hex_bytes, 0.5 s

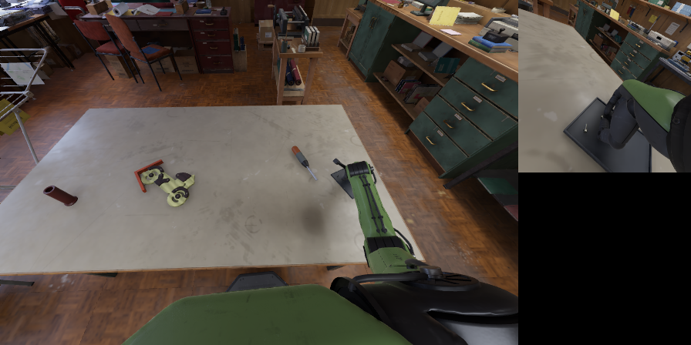R 421 684 476, -3 99 15, 77 -7 63, 4, tips 17 33 106, 18 61 108, 7 44 74, -10 40 66. Base. Head -5 54. Camera 1446, 0 81 59, 100 0 0

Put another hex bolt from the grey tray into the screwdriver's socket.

7FA7FF840800800800FFF80882E7F080E7CF7E78008008008008007F2800800800800800
